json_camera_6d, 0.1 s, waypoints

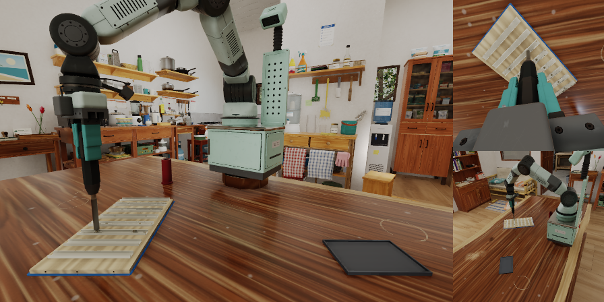R -293 5 432, -1 99 16, -84 -10 53, 28. Camera 270, 1 -99 -16
{"arm": {"position": [-0.293, 0.005, 0.432], "rotation": [-0.543, 0.130, -0.830, -0.840, -0.096, 0.534], "gripper": 0.028}}

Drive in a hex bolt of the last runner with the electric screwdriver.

{"arm": {"position": [-0.293, 0.004, 0.432], "rotation": [-0.543, 0.128, -0.830, -0.840, -0.099, 0.534], "gripper": 0.000}}
